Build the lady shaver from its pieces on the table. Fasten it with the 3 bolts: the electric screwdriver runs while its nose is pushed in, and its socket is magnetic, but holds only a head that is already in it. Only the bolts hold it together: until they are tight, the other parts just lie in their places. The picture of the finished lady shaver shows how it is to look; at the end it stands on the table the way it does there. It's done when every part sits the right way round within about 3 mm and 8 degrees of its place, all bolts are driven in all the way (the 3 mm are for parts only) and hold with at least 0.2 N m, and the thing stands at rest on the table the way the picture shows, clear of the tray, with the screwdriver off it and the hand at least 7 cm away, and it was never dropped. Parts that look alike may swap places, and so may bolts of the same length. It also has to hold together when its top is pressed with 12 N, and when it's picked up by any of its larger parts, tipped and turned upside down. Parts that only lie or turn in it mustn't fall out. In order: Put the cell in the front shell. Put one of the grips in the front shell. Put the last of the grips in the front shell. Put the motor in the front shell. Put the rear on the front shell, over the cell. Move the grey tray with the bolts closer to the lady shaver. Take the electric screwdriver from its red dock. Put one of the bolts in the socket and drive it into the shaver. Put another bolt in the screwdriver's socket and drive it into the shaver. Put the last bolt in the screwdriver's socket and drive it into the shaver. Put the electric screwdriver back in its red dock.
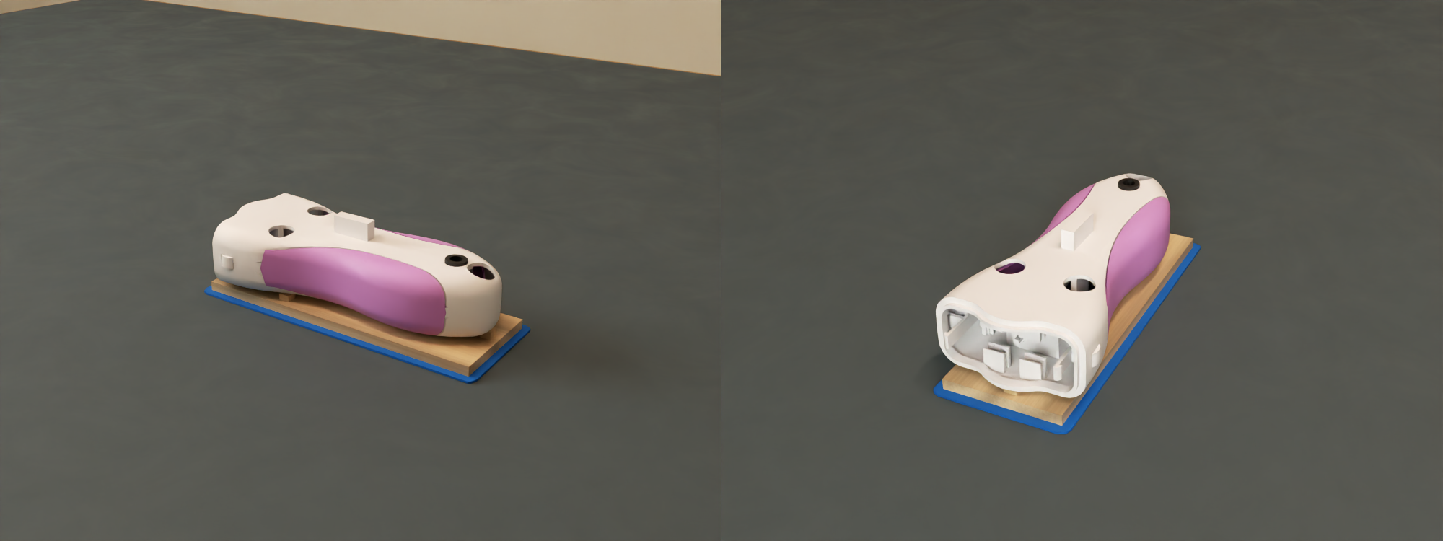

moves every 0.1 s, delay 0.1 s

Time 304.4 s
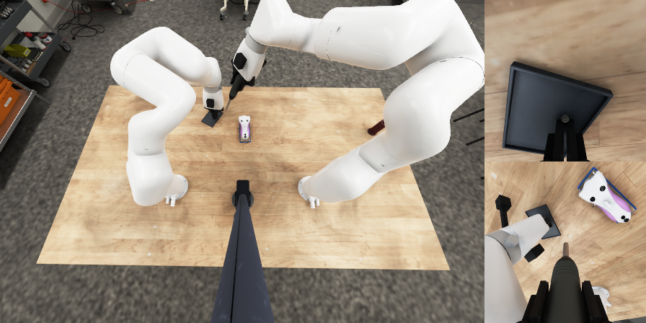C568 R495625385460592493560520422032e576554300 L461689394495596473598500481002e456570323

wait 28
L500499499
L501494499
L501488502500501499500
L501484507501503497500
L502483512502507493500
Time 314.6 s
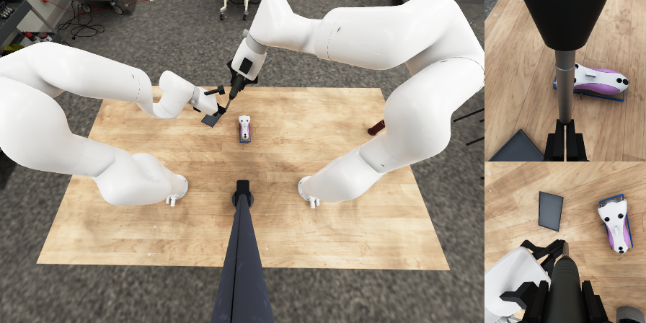C568 R495625385460591492587536467032e577554300 L475661381562577515522501402002e409553295

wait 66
L500501500500500500514
L500501500500500500504
L499501499
L495500498
L492501497
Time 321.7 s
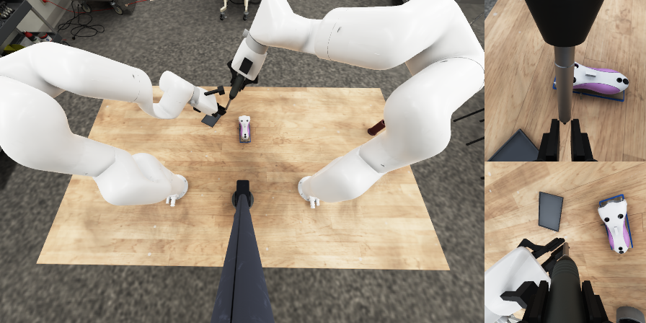C568 R495625385460591493587536467032e577554300 L475661380562577515522501402010e409553294

R501497500500500499500 L494502495500501498500
R503496500500500496500 L499504493500503495500
R505501499502500491500 L508506490500506491500
R506512498503500485500 L518508486500507488500
R507521495504500479500 L528510484501508485500
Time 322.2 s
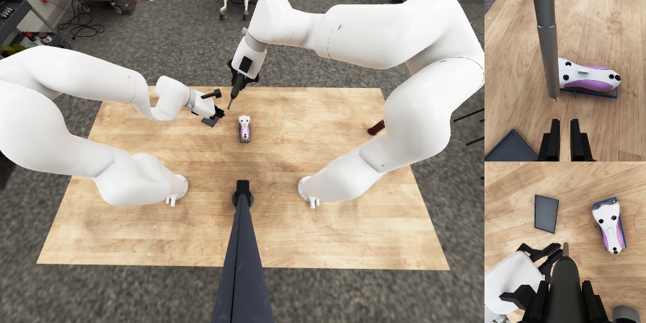C568 R497625384469595494590528467032e575554301 L475664376570571511516499401010e409553297

R507526494505500477500 L535512482501510483500
R505527495504499483500 L538512483502509483500
R504527497502499490500 L535512486502507484500
R502521499501500495500 L531516488501506488500
R499515499 L525518493501504492500
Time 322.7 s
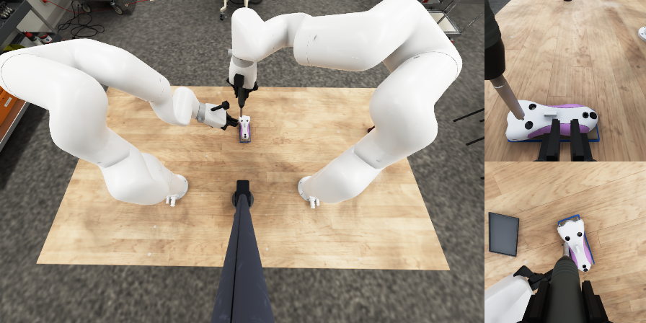C568 R500639382499600500595501468032e570555305 L494671368588547500501500400010e430556310

R499506501 L517516496500502496500
L512514498
R500499500 L509511500
L507509499
L504504500
